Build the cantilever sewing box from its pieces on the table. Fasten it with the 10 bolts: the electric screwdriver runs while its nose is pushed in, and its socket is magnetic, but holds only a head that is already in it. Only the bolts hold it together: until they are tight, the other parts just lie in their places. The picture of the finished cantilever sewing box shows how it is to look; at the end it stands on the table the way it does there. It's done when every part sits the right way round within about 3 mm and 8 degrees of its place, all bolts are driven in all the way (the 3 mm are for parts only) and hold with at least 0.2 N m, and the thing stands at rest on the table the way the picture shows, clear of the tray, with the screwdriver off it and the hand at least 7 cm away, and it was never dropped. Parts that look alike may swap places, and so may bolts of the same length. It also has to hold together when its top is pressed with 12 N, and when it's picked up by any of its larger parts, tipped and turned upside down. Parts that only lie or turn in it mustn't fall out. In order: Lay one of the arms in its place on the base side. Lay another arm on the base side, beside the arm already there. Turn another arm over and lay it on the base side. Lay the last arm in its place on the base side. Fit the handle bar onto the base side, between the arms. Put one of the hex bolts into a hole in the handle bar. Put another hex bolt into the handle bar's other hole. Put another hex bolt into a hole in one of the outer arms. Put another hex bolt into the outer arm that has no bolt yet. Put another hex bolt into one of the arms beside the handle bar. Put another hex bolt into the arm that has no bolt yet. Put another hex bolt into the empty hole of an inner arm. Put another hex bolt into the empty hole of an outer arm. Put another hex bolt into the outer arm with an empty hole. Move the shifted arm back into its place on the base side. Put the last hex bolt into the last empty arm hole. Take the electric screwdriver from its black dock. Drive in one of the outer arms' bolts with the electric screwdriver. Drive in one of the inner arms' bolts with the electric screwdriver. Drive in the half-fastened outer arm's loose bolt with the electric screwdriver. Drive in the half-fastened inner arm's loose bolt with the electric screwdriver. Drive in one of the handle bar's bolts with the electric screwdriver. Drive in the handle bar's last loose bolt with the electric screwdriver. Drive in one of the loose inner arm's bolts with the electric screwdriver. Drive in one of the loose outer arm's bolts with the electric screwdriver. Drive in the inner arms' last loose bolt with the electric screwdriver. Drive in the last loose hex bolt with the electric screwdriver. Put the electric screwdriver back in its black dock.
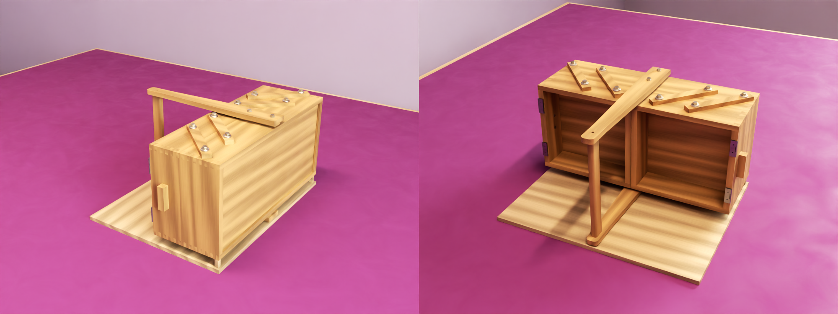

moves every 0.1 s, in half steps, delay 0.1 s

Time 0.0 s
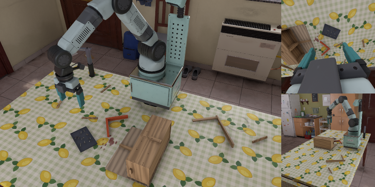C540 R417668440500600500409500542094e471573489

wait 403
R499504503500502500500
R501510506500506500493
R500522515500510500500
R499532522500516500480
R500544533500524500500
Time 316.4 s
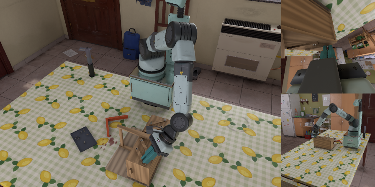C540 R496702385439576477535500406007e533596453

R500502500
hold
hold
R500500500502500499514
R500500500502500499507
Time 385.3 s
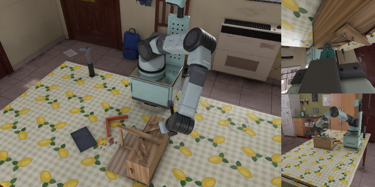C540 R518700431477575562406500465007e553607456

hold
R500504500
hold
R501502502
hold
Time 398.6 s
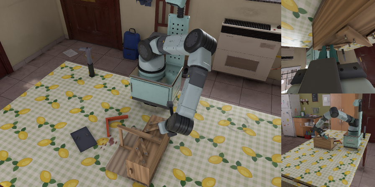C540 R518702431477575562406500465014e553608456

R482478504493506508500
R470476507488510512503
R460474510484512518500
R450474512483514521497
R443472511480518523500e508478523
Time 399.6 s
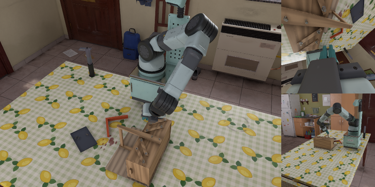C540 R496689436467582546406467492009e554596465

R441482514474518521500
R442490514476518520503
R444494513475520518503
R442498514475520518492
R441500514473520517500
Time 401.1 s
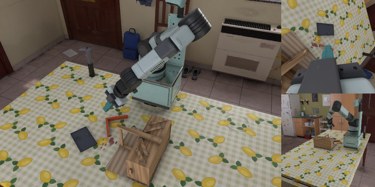C540 R449686445444582508443455569000e546591463

R437544496473518508500
R437560498473516508500
R444572502473514508500
R446578507472514506500
R452578511472514506500
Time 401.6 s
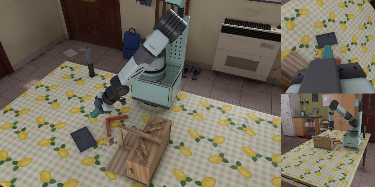C540 R433700445438578497459470586000e518589456

R458580513471512505500
R464584517473512504500
R470586521477510502500
R477584522478508501500
R483572521483506501500
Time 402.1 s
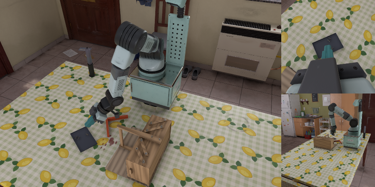C540 R422721450433573488471490595000e483600452

R489556514487506501500
R492540511492504502500
R495522504
R499512503
R500504500
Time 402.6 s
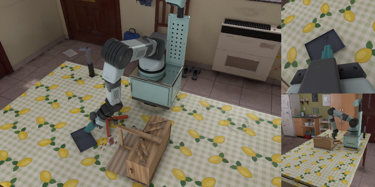C540 R418734453431571483476499597000e471613449

hold
hold
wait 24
R500504500
R502510499
R502518499
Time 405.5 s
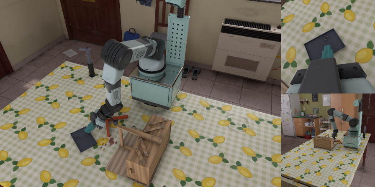C540 R418735453431571483476499597000e470614449

R503522496497500499500
R501518497
R497510499
R492504497
R490502498
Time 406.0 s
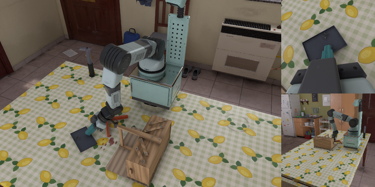C540 R419739453432571482476501597000e469618448

R490500498
R492500497
R495498498
R498496501
R501494502
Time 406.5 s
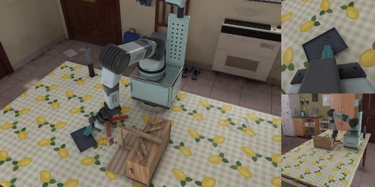C540 R416739452432571482476501597000e468618448

R501490502499502498500
R502488499499504494500
R501486497498508490514
R501490497495510485506
R499494498495514480508
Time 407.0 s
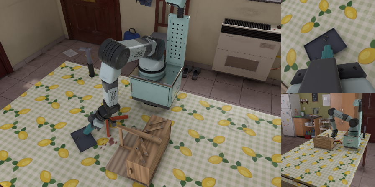C540 R417737452435574484480503598000e468614450

R500500500495518476500
R503502501495520476504
R501502502496522478500
R500504500497524479503
R502504499500526482500
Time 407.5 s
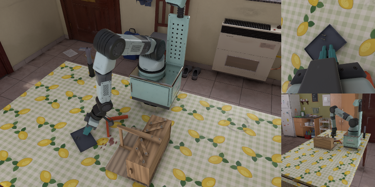C540 R417737452449586491499510600013e463607457

R501502502502528486500
R499500503505528491500
R497502504506528495500
R497502504509530500500
R495498504511530506500
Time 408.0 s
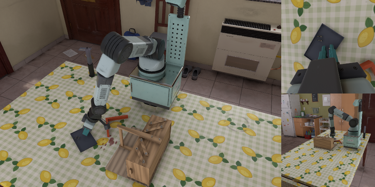C540 R417737453457590506525506597013e471608452

R497496504511528510500
R495496503510526513500
R495498503510522513500
R496498502510518511500
R498498501506514508500
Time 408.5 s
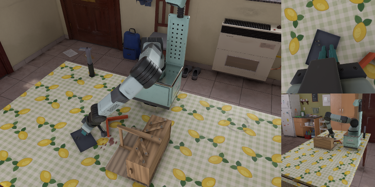C540 R416737454453585525546500589013e499627436

R498498501503510507500
hold
hold
hold
hold
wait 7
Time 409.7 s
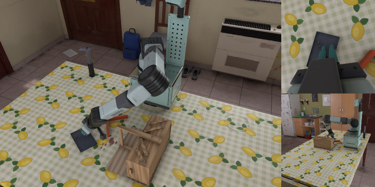C540 R415736454451582529551500586013e507636434

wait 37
R501500502500504500500
R501502502500512500500
R501504502500520500500
R501508502500526500500
R501514502502524499500
R500518500500514500500
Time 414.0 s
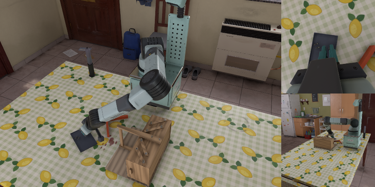C540 R416737454455582535562500578013e508642433

R500518500
R501514502
hold
hold
R500500500500500500487
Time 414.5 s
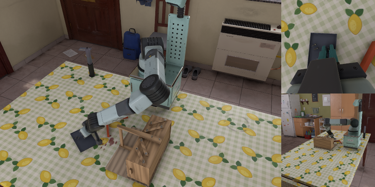C540 R416741454458582538567500574013e508646433

hold
hold
hold
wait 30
R500496500
R500492500
